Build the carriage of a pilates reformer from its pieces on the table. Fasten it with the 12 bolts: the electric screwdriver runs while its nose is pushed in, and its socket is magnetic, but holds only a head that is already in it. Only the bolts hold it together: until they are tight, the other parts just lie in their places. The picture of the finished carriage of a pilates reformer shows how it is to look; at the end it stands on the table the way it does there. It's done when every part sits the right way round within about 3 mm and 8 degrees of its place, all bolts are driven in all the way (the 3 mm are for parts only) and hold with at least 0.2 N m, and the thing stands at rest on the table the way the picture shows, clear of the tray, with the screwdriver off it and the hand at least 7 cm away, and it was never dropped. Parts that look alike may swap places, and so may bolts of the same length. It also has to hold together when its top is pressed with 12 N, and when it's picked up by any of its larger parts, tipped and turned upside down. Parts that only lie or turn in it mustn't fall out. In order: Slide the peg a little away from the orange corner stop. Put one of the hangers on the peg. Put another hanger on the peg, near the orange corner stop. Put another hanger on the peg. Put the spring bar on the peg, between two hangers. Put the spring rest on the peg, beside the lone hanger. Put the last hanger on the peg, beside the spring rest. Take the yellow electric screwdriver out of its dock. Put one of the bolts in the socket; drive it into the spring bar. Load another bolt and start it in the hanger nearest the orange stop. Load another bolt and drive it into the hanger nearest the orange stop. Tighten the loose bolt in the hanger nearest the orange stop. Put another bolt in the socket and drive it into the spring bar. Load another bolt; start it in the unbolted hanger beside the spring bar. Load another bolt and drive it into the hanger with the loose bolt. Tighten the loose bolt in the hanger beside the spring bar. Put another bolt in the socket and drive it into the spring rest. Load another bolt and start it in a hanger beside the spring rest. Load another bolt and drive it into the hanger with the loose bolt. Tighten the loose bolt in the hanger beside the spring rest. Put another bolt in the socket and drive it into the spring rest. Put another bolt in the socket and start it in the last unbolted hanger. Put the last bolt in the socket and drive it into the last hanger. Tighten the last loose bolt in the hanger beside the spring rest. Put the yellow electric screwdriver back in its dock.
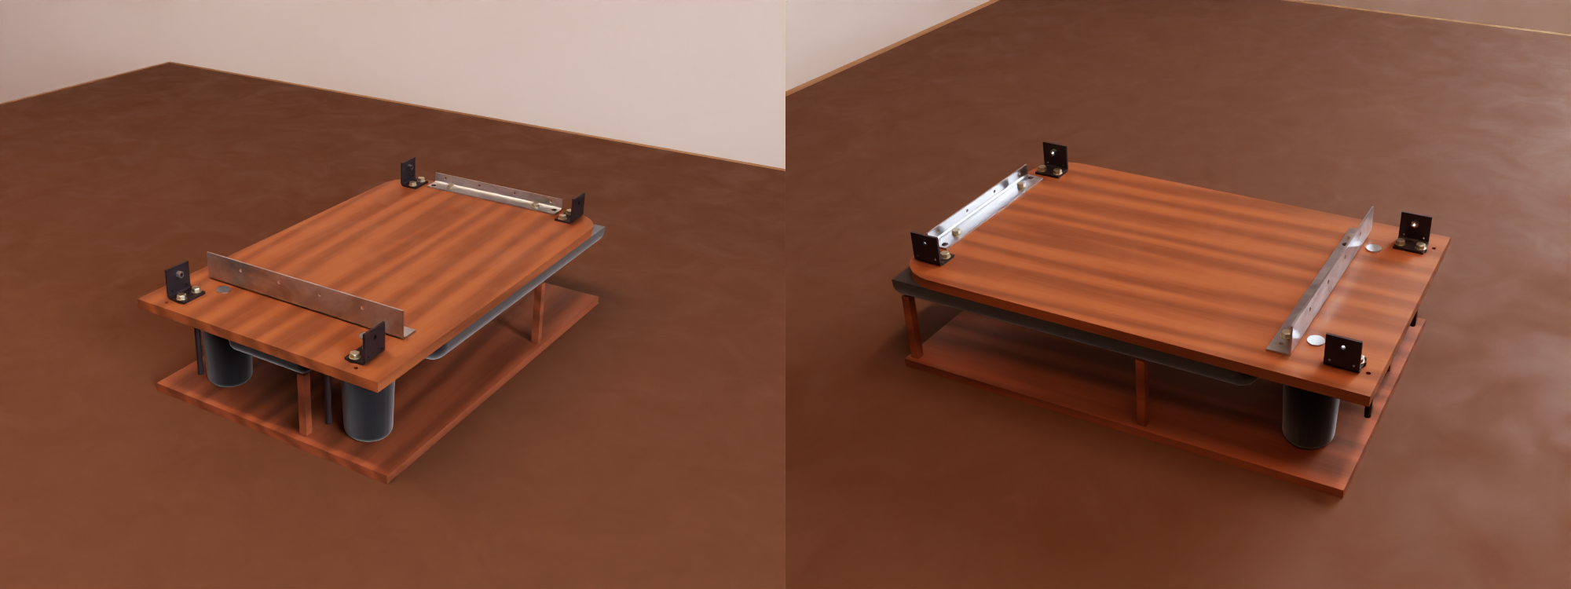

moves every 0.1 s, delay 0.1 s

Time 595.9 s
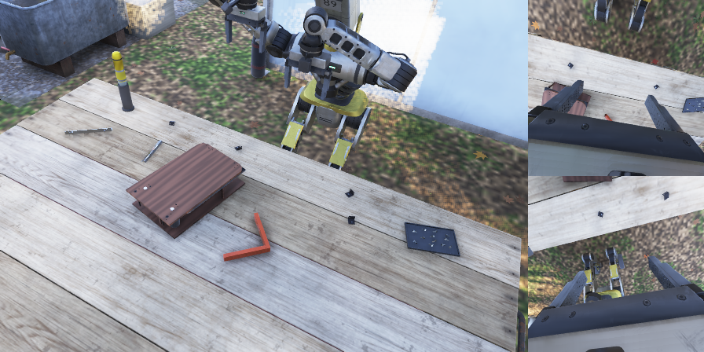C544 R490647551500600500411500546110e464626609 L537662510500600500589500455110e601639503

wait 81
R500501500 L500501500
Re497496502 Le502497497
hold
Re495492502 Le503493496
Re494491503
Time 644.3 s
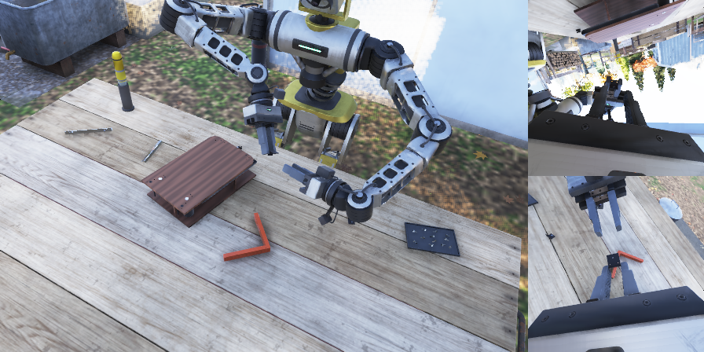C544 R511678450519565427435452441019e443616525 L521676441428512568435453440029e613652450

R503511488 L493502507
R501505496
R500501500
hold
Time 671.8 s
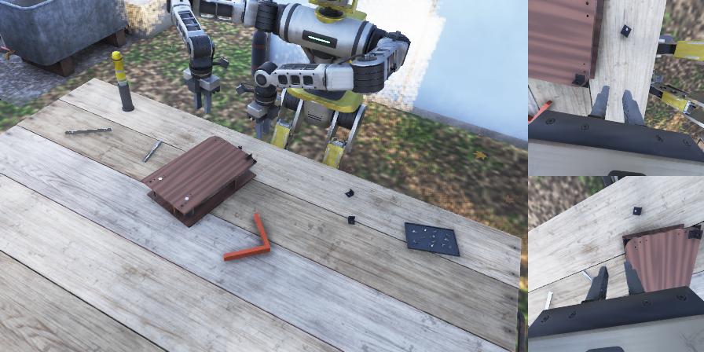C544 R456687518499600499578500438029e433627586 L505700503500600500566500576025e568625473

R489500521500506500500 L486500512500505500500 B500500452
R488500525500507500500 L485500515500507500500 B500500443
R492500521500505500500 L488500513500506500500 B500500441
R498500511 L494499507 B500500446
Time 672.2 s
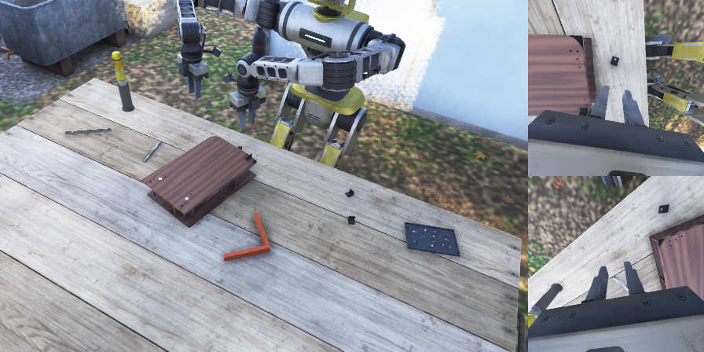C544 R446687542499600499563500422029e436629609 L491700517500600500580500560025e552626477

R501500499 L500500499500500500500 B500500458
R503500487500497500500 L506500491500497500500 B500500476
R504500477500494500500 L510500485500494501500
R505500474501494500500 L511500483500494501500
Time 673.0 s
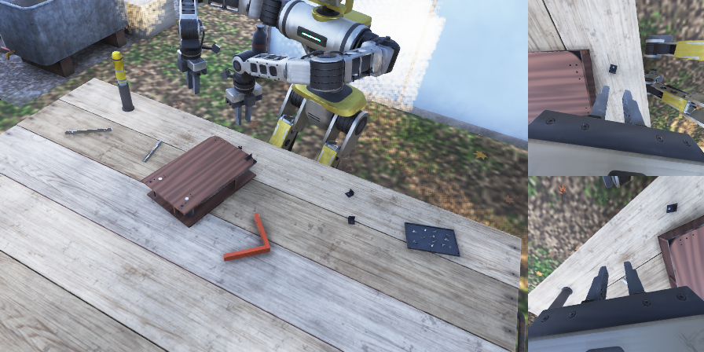C544 R446687545499600500561501421029e439628616 L490700519499600500582501557025e544625475

hold
hold
hold
L500500499500499500500
L500500500500500500500
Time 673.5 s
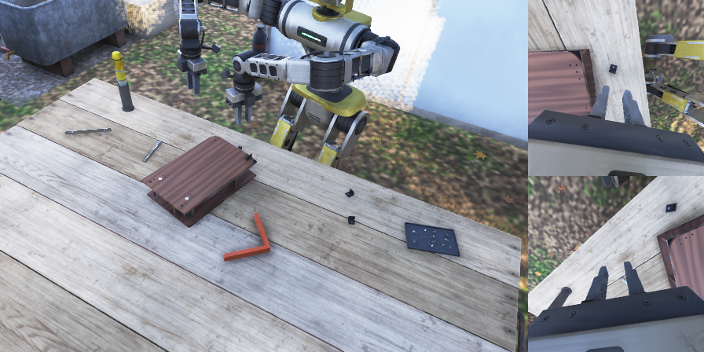C544 R446687544499600499561500421029e439628617 L490700519500600500582500557025e544625475

hold
hold
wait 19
L500501500500500500506
L501513495500501500500
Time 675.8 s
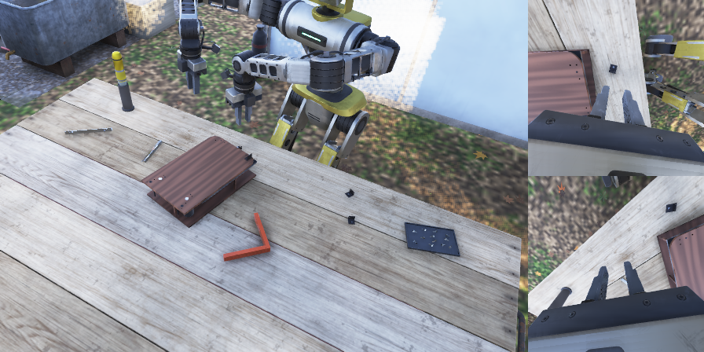C544 R446687544499600499561500421029e439628617 L490700519500600500582500557025e544625475

L501528488500502500503
L501536484500502500500
L501536484500502500500
L501524489
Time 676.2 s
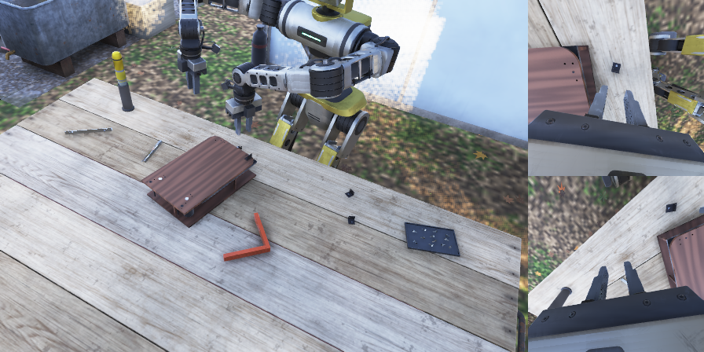C544 R446687544499600499561500421029e439628617 L490712514500600500583500555030e545633472

L500509496
hold
L500500500
hold
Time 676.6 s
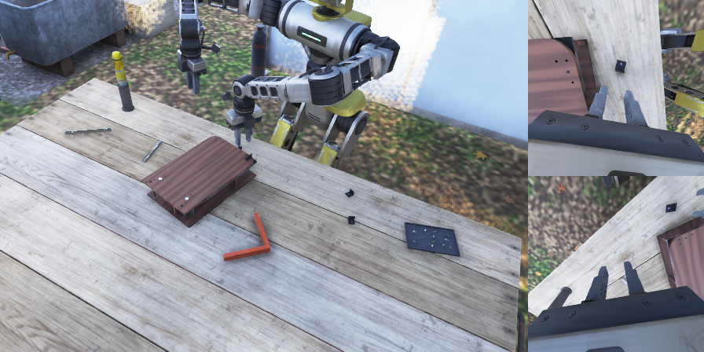C544 R446687544499600499561500421029e439628617 L491716512500600500584500555030e545634472

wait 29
L498508506
L494519514501500500500
L494517513
L497507506
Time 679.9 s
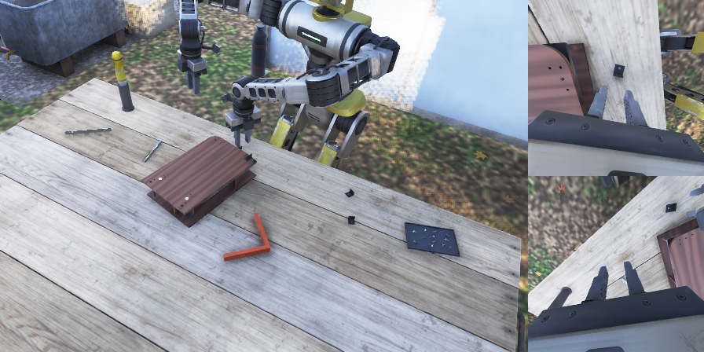C544 R446687544499600499561500421029e439628617 L489720515500600500584500555030e543637474

hold
hold
hold
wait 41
L500502499
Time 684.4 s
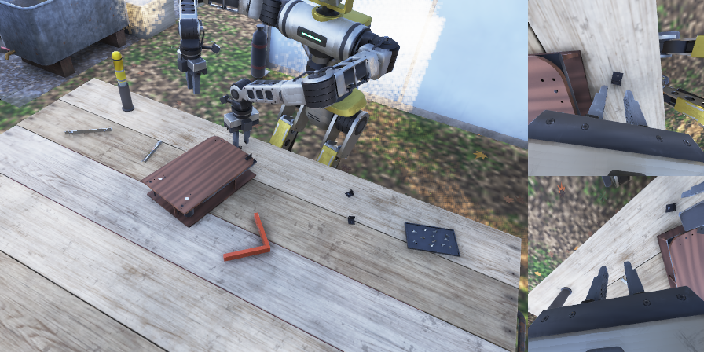C544 R446687544499600499561500421029e439628617 L489722516500600501584500555030e542638475

L500505499
L500508499500499500500
L500511500
L500511500
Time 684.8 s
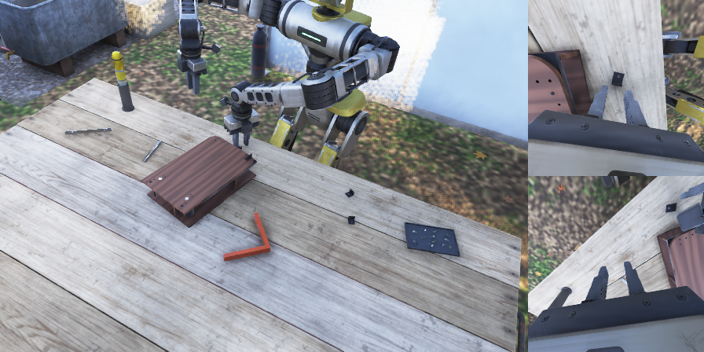C544 R446687544499600499561500421029e439628617 L489725516500600501583500555030e541640476

L499510501
L499508501499499500500
L500506500
L500504500
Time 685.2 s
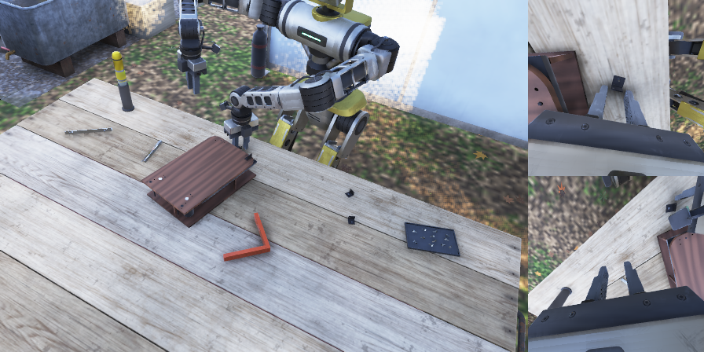C544 R446687544499600499561500421029e439628617 L488729516500600500583500556030e540642477

L500503500
L500502500
hold
hold
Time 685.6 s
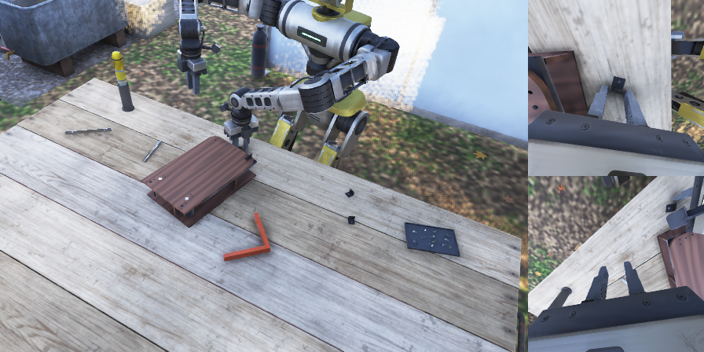C544 R446687544499600499561500421029e439628617 L488730516500600500583500556030e540643477

L500500500500500500484
hold
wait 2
L500500500500500500492
hold
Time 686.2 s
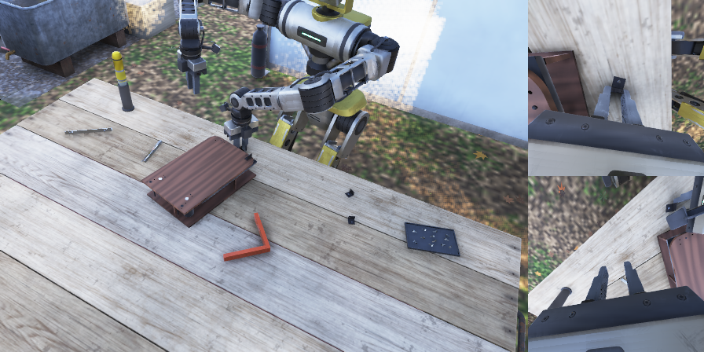C544 R446687544499600499561500421029e439628617 L488730516500600500583500556020e540643477

hold
L500497500
L500493500
L500488499
L500485499
L500483500
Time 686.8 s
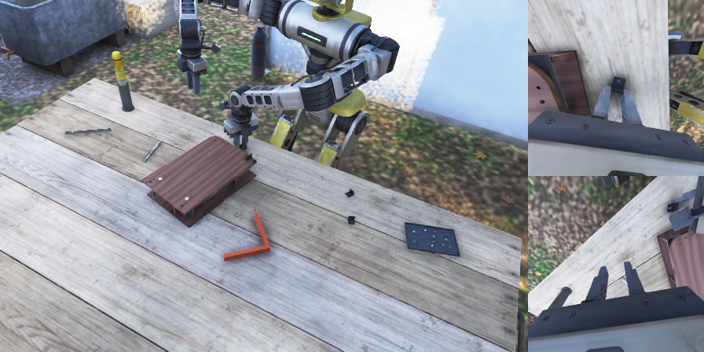C544 R446687544499600499561500421029e439628617 L488726516500600500583500556020e541640476

L499482501
L499485500
L500489500
L500494500
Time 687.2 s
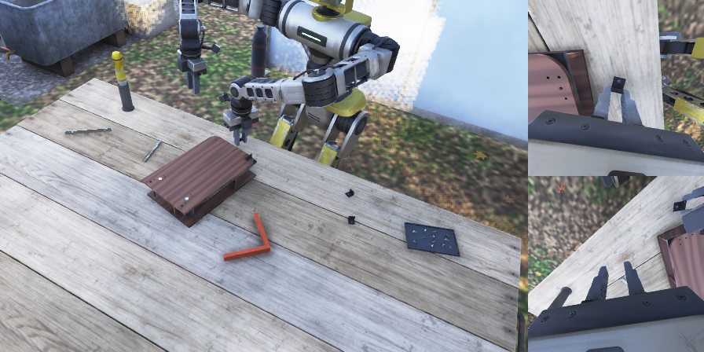C544 R446687544499600499561500421029e439628617 L488719516500600500583500556020e542637475

hold
L500500500
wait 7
L500496500
L500491500
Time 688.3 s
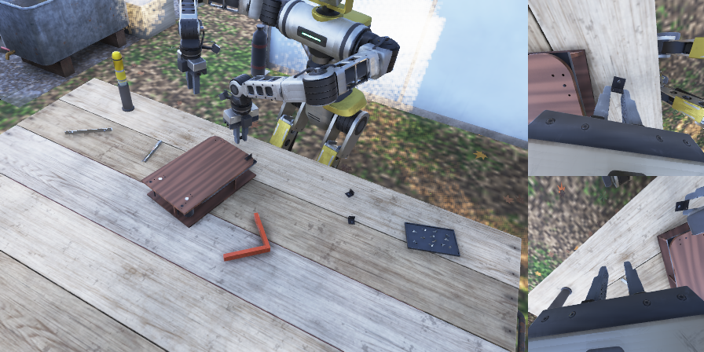C544 R446687544499600499561500421029e439628617 L488718516500600500583500556020e542636475

L500491499
hold
hold
hold
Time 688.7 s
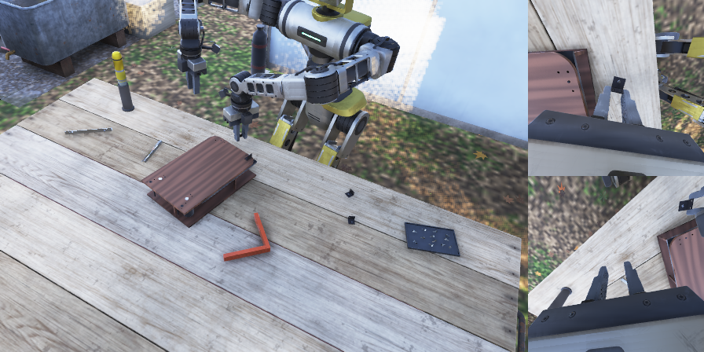C544 R446687544499600499561500421029e439628617 L488715516500600500583500556020e542635475

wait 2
R500500499 L501500500 B500500505
R501500495500499500500 L502500497 B500500513
R503500489500497500500 L505500493500498501500 B500500522
R505500486500496500500 L508500491500496501500 B500500531
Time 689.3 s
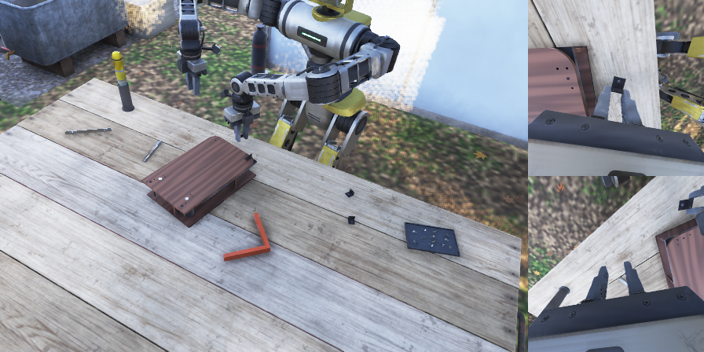C544 R447687540499600499564500423029e438627610 L490715513500600500581500559020e547634473

R505500485500496500500 L509500490500496500500 B500500540
R506500485500496500500 L509500491500496499500e508495494 B500500548
R507500485500497500500 L509500492500496499500 B500500555
R507500487500497500500 L509500493500496500500 B500500562
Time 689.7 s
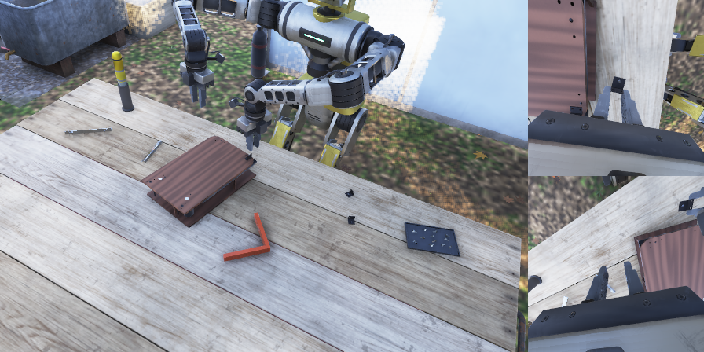C544 R456687519499600499577500437029e435626585 L503715501500600499568501573020e566633470

R506500489500497500500 L509500493500497500500 B500500567
R506500490500497500500 L508500495500498500500 B500500572
R506500492500497500500 L506500497500498500500 B500500576
R506500494 L506500497500498500500 B500500578
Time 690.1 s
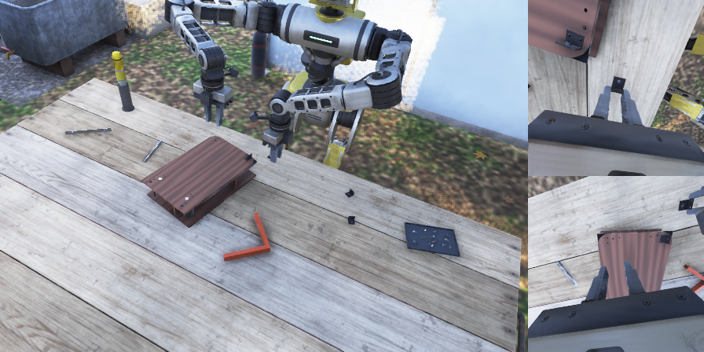C544 R473688494500600499591500458029e437626552 L524715488500600499548501588020e592632472

R505499495499499500500 L505500498500498500500 B500500580
R503500497499499500500 L503500499 B500500581
R502500499 L502500500 B500500580
R500500500 B500500578
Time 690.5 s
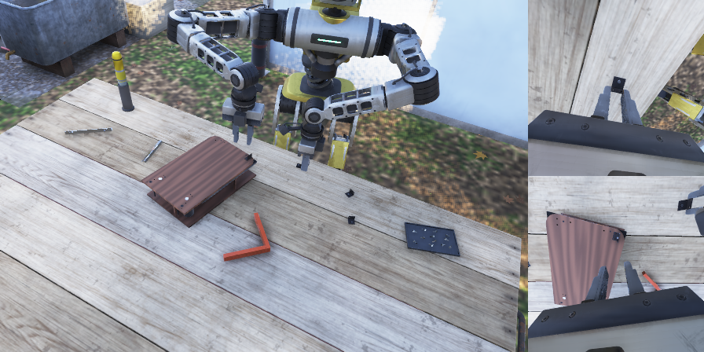C544 R498687473500600499599500483029e448626521 L548715482500600500523501597020e618632483

R498500501 L499500500 B500500575
R497500502500501500500 L497500500500501500500 B500500572
R495500503 L495500500 B500500567
R493500503500502500500 L494500500500502500500 B500500561
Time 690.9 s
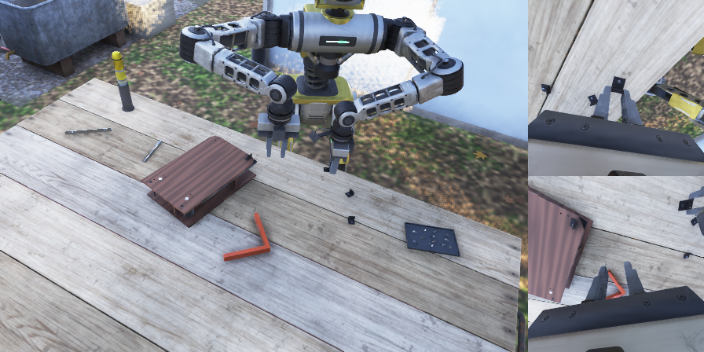C544 R522687462500600499600500505029e461626498 L569715481500600499501501600020e636632497

R490500503500503500500 L492500500500502500500 B500500554
R489500503500503500500 L491500499500503500500 B500500548
R488500503500502500500 L490500498500503500500 B500500540
R487500504500503500500 L489499498500503500500 B500500531
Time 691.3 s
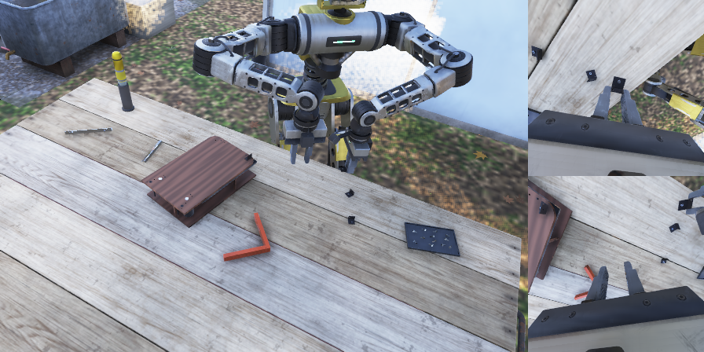C544 R536688458500600499598500518029e470627486 L581715483500600499488501599020e644633508

R485500504500504500500 L488499498500504500500 B500500522
R484500504500504500500 L487500498500504500500 B500500513
R484500503500504500500 L487501498500504500500
R485500503500504500500 L488500498500504500500
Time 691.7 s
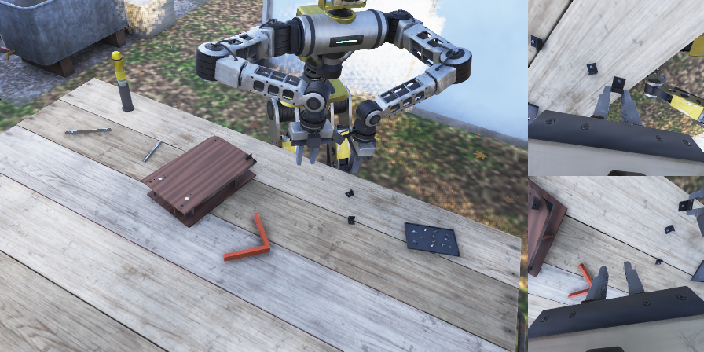C544 R536688458500600499598500518029e468628486 L581715483500600500488500599020e642634510

R488500503 L491500498
R494500502500501500500 L496500499500501500500
R498500501
L499500500
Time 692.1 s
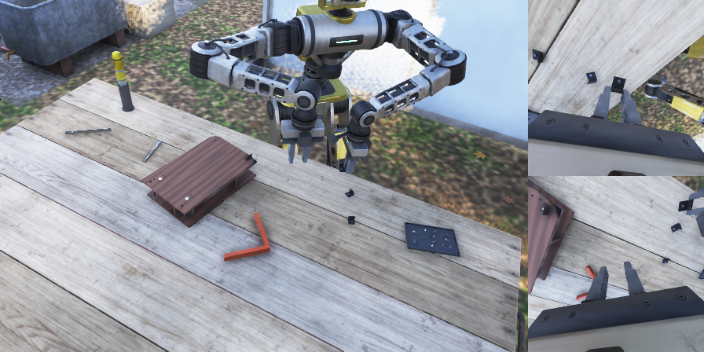C544 R532688459500600499599500515029e465628488 L577715482500600500492500600020e640634509

R499500500
hold
hold
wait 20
R503499500500498498500 L502497498500501501500
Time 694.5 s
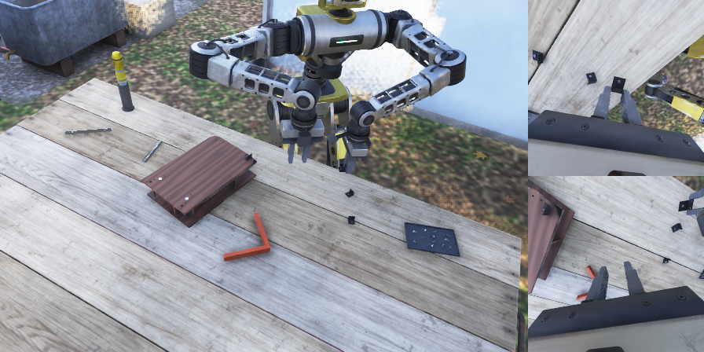C544 R531688459500600499599500515029e465628488 L577715482500600500491500600020e639634509

R509498501499493495500 L507489494502502505500
R517496503497487490500 L512480489503504509500
R527493506495481485500 L518471482504506514500
R533491507493477482500 L522465478505507517500
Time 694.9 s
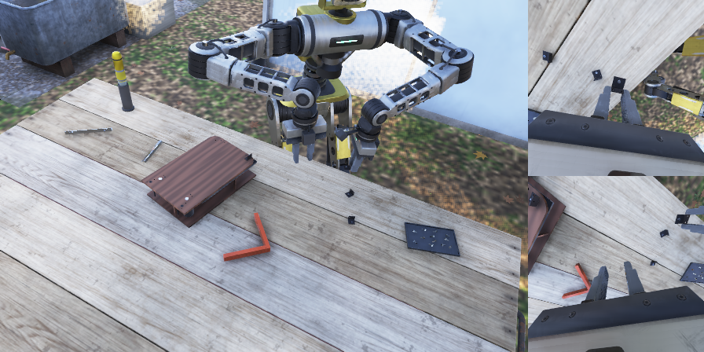C544 R539686460515599496593487533029e464629490 L582707477487599504498496600020e649634512

R534491506492476482500 L526462478505507518500
R533490505490477482500 L526461479504507518500
R534490505488477482500 L525461479504507518500
R535490505486478482500 L522465481503507518500
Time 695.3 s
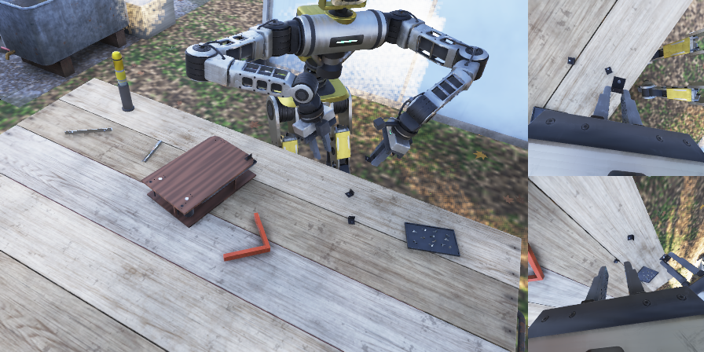C544 R554681463543590492569472566029e462632491 L593690468461591513510491599020e659635518

R535491505485479482500 L517473483502507518500
R535490504483480482500e500505500 L509485488502505515500
R535490504481481482500 L497504496501503508500
R533491504481482483500 L491514502e497506498
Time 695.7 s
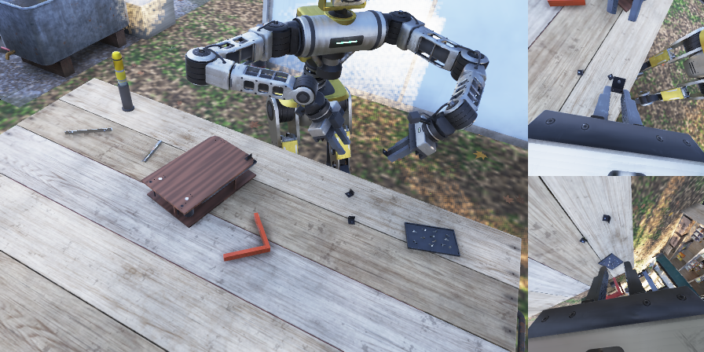C544 R569677465568573489538478590029e462635490 L597683463444581518520491598020e659640518

R531494503483485486500 L493510502
R528500501487490489500
R525509499493496494500
R522513497
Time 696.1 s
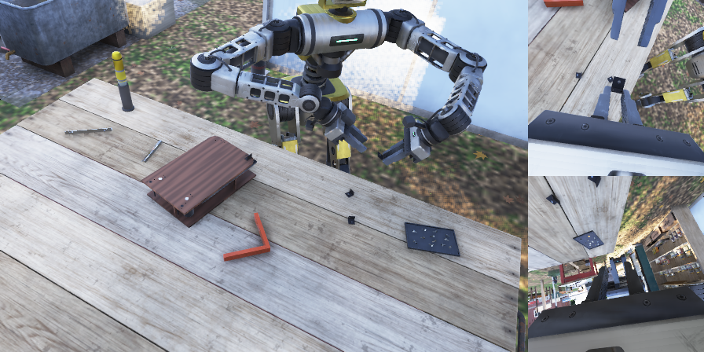C544 R582677466580558488520492598029e467637486 L596686463444581518520492598020e659640518

R517512497500500500500
R511508498
R505503499
hold
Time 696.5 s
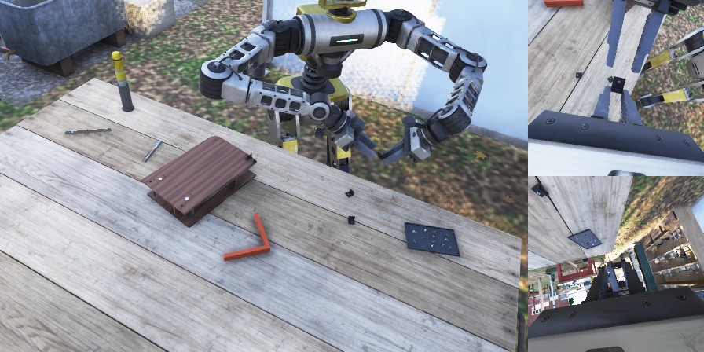C544 R587681465580558488520492598029e472639483 L596686463444581518520492598020e659640518

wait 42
R500501500
R502502499
R504503499
R506504499
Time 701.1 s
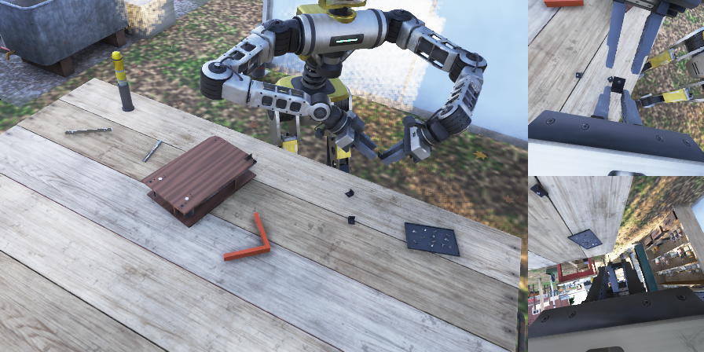C544 R588681465580558488520492598029e473639482 L596686463444581518520492598020e659640518

R506505499
R507505499
R506504499
R505503499
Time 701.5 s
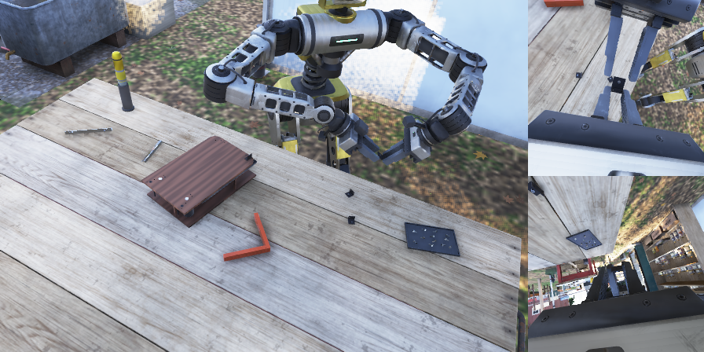C544 R591683464580558488520492598029e476641481 L596686463444581518520492598020e659640518

R504502500
R502501500
hold
R500501500501500500485
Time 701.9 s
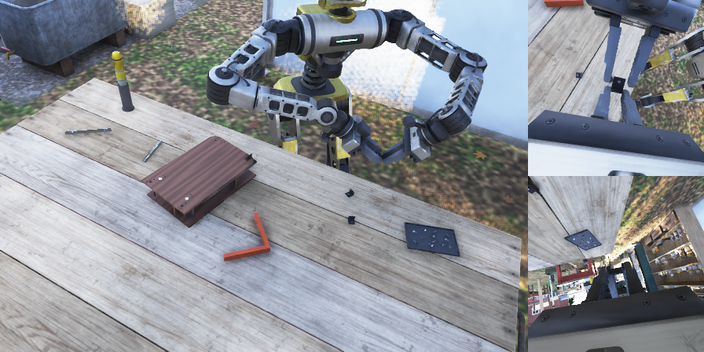C544 R592684464580558488520492598029e477641480 L596686463444581518520492598020e659640518

hold
R500500500500500500500
hold
R500500500500500500493
R500500500500500500504
